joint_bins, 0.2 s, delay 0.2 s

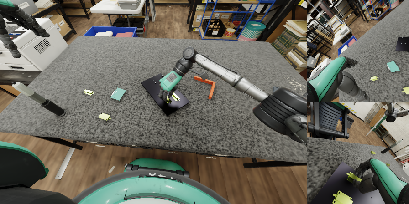R joints 70 23 -70 72 103 -86 -88, 471 -23 58, -3 4 -100, -64 76 5, 10, tips 16 36 123, 24 60 125, 7 61 125, -10 43 56, -22 42 51. L joints 21 71 27 117 75 -99 17, 427 417 346, 0 0 -100, -100 0 0, 96, tips 15 12 123, 21 -106 124, 4 -106 125, -13 -107 122, -28 -104 102. Torso joints 231. Base. Camera 136 9 509, 55 7 -83, 10 -99 -1

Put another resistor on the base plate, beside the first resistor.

127 128 127 128 126 129 128 0 128 128 128 128 128 128 128 128 128 128 128 128 128 128 128 128 128 128 128 128 128 128 255 128 128 128 128 128 128 128 128 128 128 128 128 128 128 128 128 128 128 128
